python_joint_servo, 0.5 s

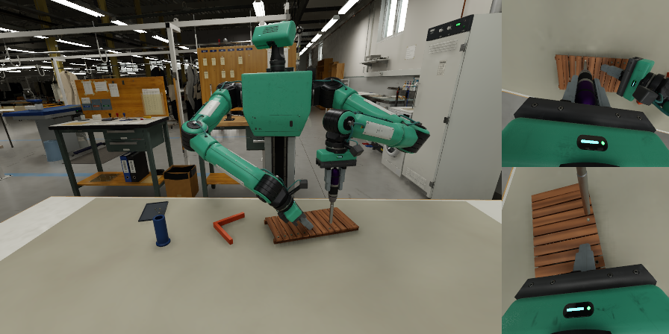R joints 73 7 -103 68 -59 46 -70, 570 156 37, -24 63 -74, 93 36 1, 0. L joints 59 43 -57 107 71 -106 71, 559 228 183, 0 0 -100, 28 -96 0, 29. Torso joints 647. Base. Camera 1316 118 515, -92 -20 -33, -19 98 -4
right.servo_j([1.268, 0.124, -1.795, 1.184, -1.030, 0.805, -1.222])
right.gripper.move(0.000)
left.servo_j([1.023, 0.749, -0.994, 1.875, 1.234, -1.845, 1.247])
left.gripper.move(0.029)
torso.move(0.647)
base.move(0.000, 0.000, 0.000)

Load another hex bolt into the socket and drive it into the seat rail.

right.servo_j([1.291, 0.139, -1.798, 1.219, -1.033, 0.804, -1.195])
right.gripper.move(0.003)
left.servo_j([1.083, 0.766, -1.038, 1.881, 1.280, -1.833, 1.265])
left.gripper.move(0.000)
torso.move(0.646)
